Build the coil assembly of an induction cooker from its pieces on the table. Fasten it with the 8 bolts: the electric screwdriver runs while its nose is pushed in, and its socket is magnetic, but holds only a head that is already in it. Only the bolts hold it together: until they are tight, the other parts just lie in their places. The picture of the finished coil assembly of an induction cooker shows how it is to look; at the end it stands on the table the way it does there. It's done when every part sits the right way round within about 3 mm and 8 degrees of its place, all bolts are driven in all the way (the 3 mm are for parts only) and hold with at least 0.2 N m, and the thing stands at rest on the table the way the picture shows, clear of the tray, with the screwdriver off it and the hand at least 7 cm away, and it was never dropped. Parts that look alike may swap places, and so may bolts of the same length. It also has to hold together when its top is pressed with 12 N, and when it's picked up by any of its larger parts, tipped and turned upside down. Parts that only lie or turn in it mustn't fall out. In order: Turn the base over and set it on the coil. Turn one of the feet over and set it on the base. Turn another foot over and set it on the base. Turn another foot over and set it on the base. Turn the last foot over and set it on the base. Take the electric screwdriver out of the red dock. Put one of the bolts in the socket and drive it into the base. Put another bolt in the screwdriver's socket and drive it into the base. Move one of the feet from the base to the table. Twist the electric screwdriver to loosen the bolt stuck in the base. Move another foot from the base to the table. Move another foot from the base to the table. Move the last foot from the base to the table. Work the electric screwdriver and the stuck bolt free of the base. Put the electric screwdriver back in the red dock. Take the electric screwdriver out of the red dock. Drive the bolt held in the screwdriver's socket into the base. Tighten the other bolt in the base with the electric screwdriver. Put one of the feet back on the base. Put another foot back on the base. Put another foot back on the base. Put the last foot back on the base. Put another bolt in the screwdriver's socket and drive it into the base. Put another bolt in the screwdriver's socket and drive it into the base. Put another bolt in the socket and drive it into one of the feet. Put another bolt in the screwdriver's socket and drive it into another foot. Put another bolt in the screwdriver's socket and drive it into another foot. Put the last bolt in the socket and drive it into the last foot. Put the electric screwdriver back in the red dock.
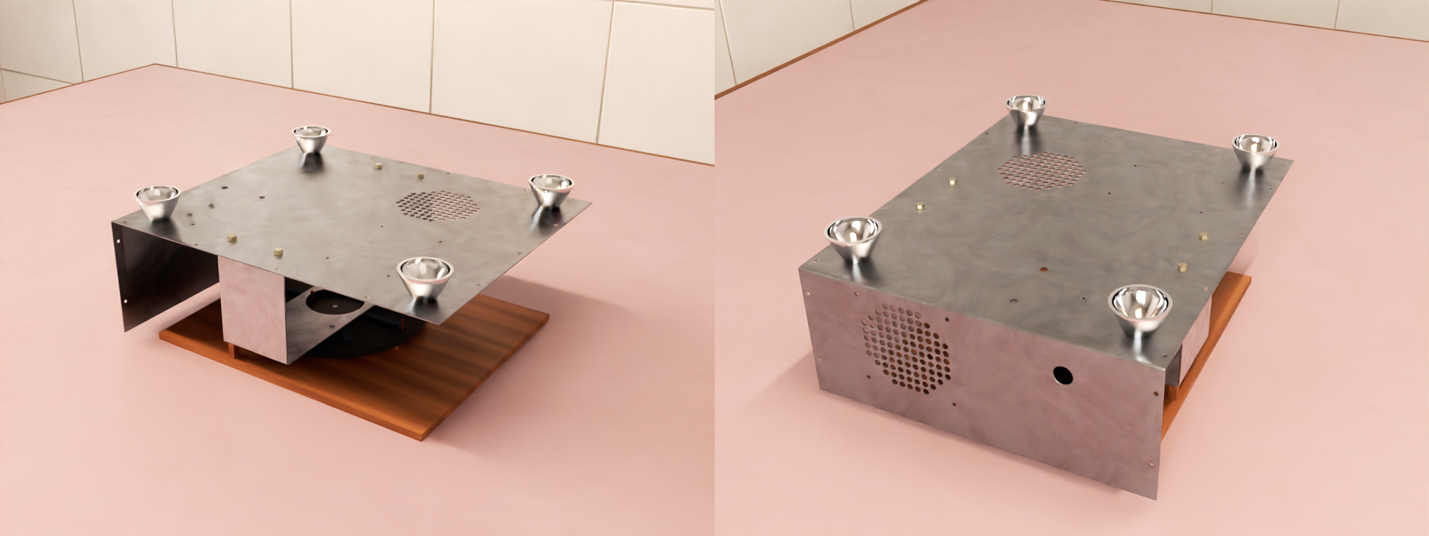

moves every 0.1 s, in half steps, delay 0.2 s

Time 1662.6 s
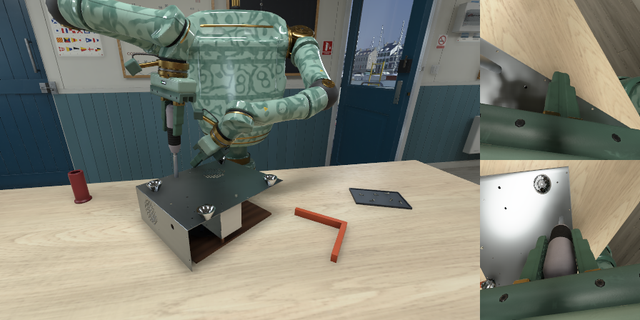C521 R459533384485599505422485561032e402462404 L465564408434569529541501591000e564516426

hold
hold
R508508490502498508500
hold
hold
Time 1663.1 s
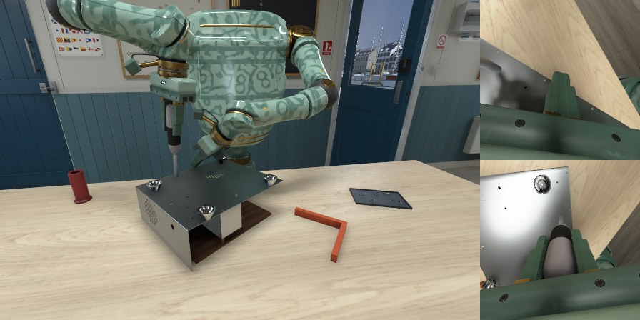C521 R459533384485599505422485561032e402462404 L465564408434570529542501591000e564516426

hold
hold
hold
hold
hold
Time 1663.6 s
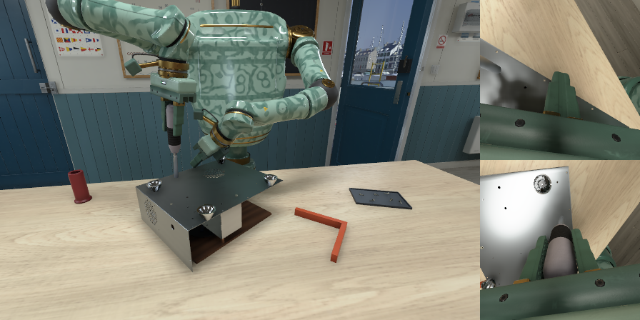C521 R459533384485599505422485561032e402462404 L465564408434570529542501591000e564516426

R507508491
hold
hold
hold
hold
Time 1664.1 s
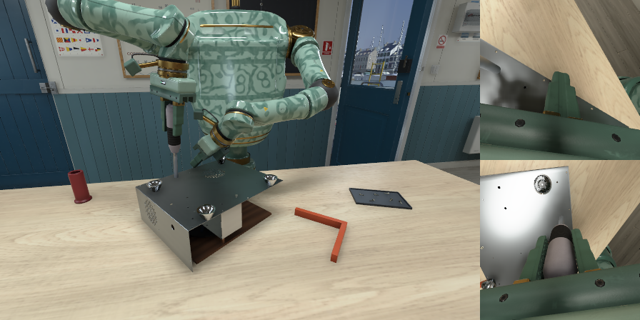C521 R459533384485599505422485561032e402462404 L465564407434569529541501591000e564516426

hold
hold
hold
hold
hold
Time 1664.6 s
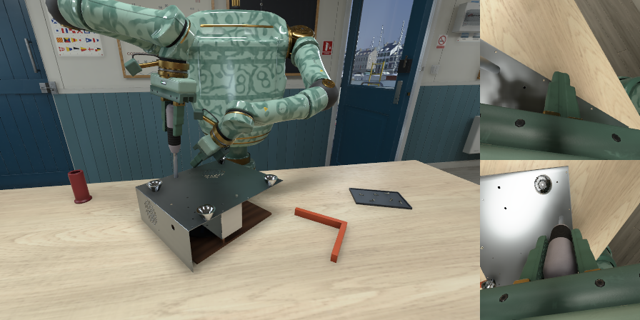C521 R459533384485599505422485561032e402462404 L465564407434570529541501591000e564516426

hold
hold
hold
hold
hold
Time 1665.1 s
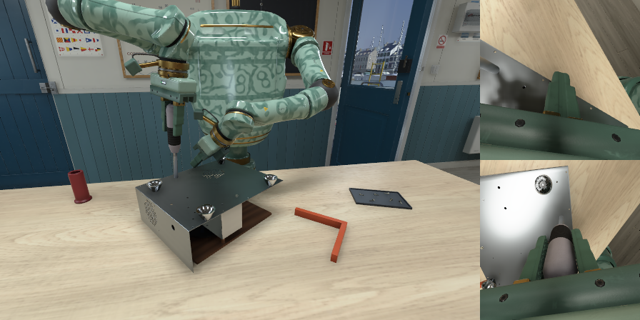C521 R459533384485599505422485561032e402462404 L465564407434570529542501591000e564516426

hold
hold
hold
hold
hold
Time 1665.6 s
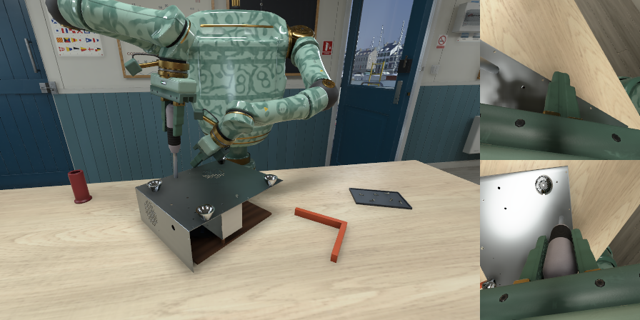C521 R459533384485599505422485561032e402462404 L465564407434569529541501591000e564516426

hold
hold
hold
hold
hold
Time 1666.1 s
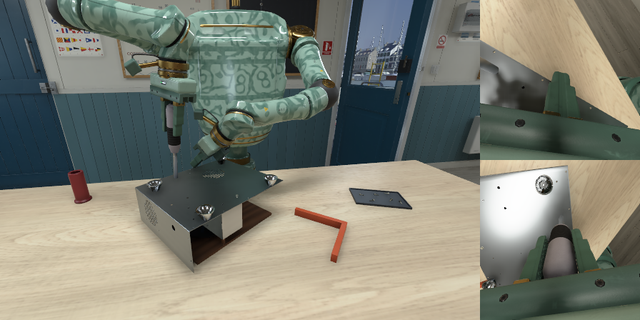C521 R460533384485599505422485561032e402462404 L465564407434569529541501591000e564516426

hold
hold
hold
hold
hold
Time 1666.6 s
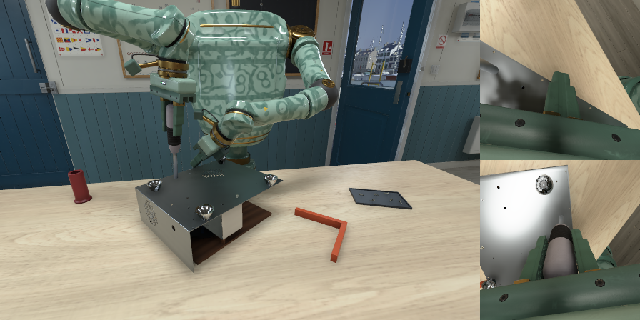C521 R460533383486599505422486561032e402462404 L465564407434570529542501591000e564516426

hold
hold
hold
hold
hold
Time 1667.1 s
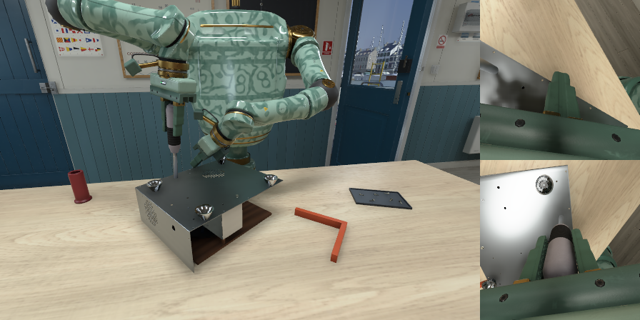C521 R460533383486599505422486561032e402462404 L465564407434570529542501591000e564516426

hold
hold
hold
hold
hold
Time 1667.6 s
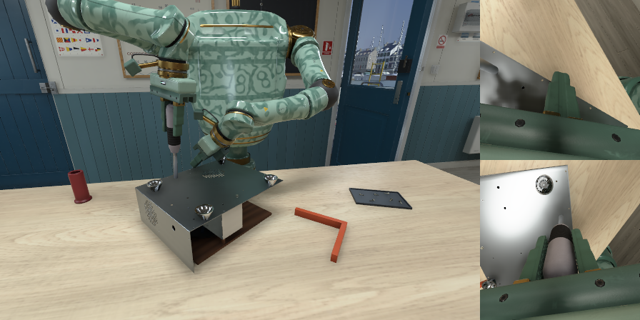C521 R460533383486599505422485561032e402462404 L465564407434569529542501591000e564516426

hold
hold
hold
hold
hold
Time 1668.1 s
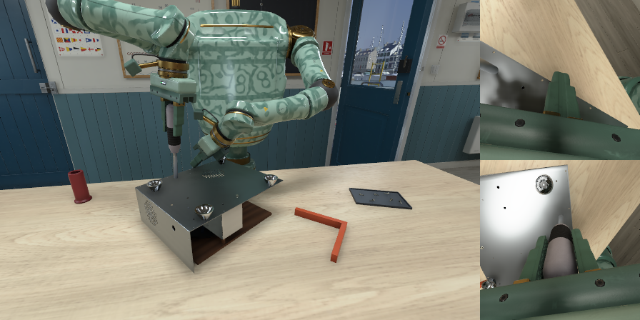C521 R460533383486599505422485561032e402462404 L465564407434570529541501591000e564516426

hold
hold
hold
hold
hold
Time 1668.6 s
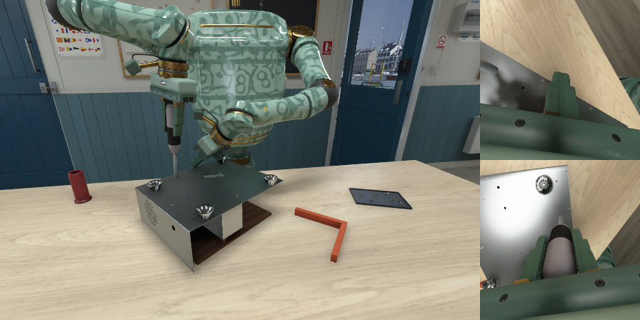C521 R460533384486599505422486561031e402462404 L465564407434570529542501591000e564516426

hold
hold
hold
hold
hold
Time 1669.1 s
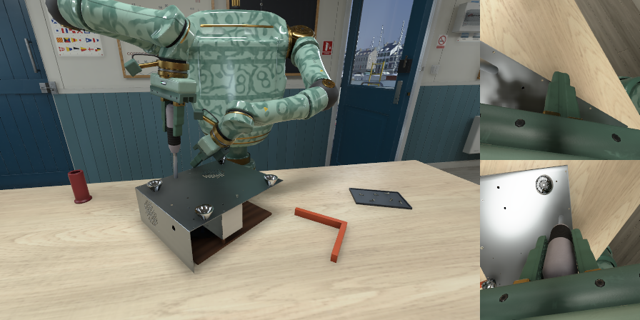C521 R460533383485599505422486561032e402462404 L465564407434569529541501591000e564516426

hold
hold
hold
hold
hold
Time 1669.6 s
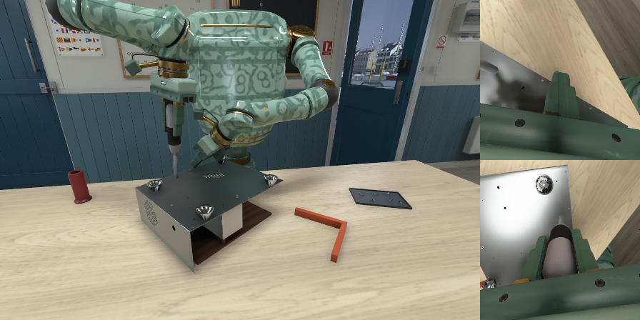C521 R460533383486599505422485561032e402462404 L465564407434569529541501591000e564516426

hold
hold
hold
hold
hold
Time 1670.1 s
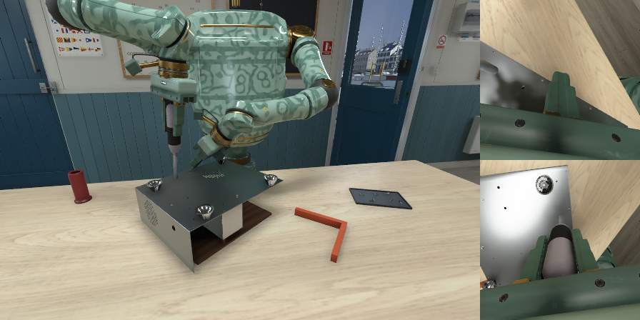C521 R460533383486599505422485561032e402462404 L465564407434570529542501591000e564516426

hold
hold
hold
hold
hold
